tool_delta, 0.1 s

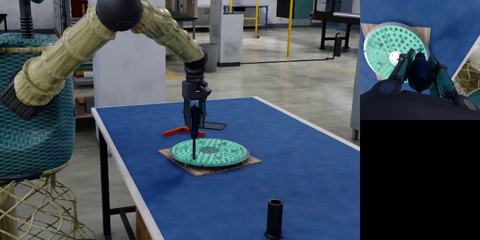R 53 470 1626, 0 100 2, -96 1 -28, 34. Base. Camera 646, 0 27 96, 100 0 0

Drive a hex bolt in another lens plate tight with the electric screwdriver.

R501500504500500500490
